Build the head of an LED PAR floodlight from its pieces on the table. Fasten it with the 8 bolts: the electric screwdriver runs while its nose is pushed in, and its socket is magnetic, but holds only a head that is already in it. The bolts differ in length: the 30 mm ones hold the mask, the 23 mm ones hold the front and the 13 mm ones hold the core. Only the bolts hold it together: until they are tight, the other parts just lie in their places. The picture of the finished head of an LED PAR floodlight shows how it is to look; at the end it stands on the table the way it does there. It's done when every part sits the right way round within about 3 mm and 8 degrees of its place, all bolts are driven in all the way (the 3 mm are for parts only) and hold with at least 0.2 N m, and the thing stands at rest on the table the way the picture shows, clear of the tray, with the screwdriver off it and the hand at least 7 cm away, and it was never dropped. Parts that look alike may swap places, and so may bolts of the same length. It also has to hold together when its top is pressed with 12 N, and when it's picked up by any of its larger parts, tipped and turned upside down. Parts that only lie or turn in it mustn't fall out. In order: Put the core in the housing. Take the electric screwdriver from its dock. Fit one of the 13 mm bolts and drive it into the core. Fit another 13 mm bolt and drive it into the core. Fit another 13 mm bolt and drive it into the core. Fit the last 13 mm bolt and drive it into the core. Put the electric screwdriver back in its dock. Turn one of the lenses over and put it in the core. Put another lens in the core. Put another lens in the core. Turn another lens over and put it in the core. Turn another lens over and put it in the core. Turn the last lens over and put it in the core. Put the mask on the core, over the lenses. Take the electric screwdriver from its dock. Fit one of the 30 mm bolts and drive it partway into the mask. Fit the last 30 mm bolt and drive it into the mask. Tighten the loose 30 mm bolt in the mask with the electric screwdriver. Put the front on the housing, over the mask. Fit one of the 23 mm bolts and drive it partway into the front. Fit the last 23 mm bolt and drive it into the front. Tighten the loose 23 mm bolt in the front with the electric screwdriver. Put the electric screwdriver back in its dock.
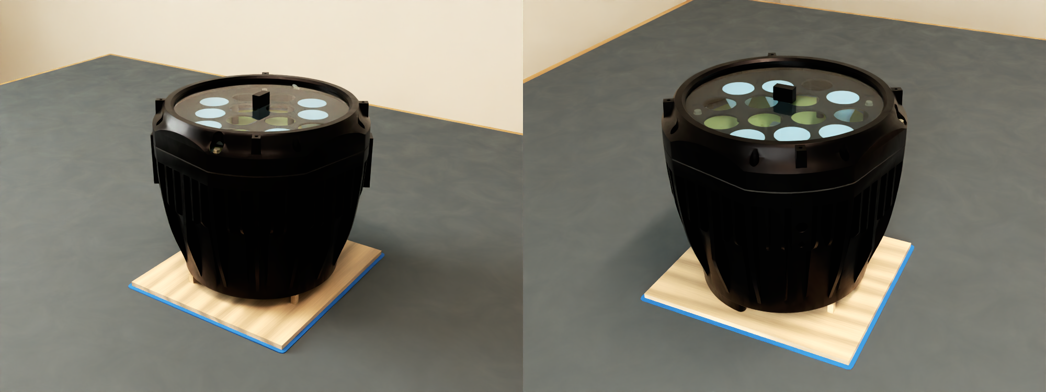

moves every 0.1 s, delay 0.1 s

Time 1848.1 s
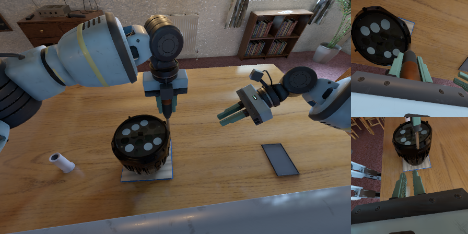C549 R535593327420559490487499599016e631566276 L493588333500600501599500512030e424542299

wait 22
L499505501
L499501501
L499495500
L498488499
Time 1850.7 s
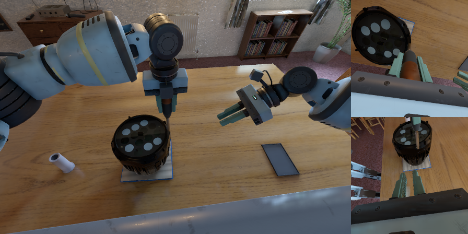C549 R535593327420559489487499599016e631566276 L493587333500600501599500513030e424541299

L495479499
L489476497
L480479496
L471484495
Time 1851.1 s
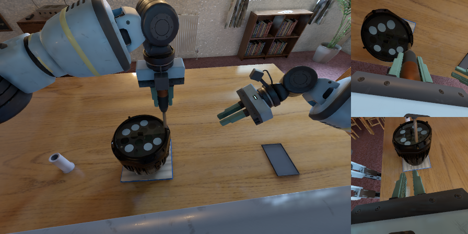C549 R535593327420559490487499599016e631566276 L489578332500600501599500513030e422538298

L462490495
L457495495e462498487
L453497494
L452498493
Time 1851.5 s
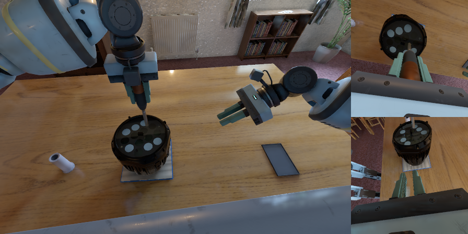C549 R535593327420559490487499599016e631566276 L472575330500600502599500512030e409536294

L451500491
L451500491
L451500492
L451502492e465502473
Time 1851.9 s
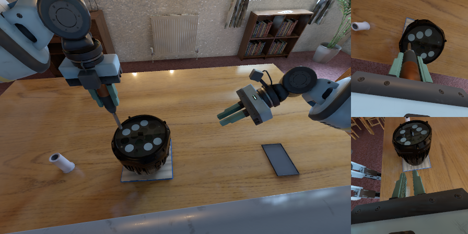C549 R535593327420559490487499599016e631566276 L451574326500600501599500512030e391538285

L451504491
L452507491
L453511492
L453515492
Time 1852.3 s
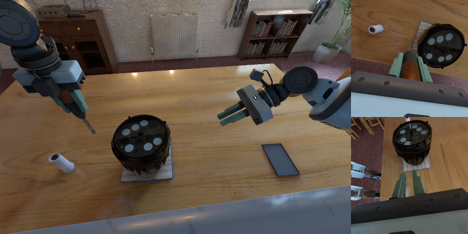C549 R535593327420559490487499599016e631566276 L429577322500600501599500512030e376540272

L453516492
L453517493e479506467
L454520492
L456521492
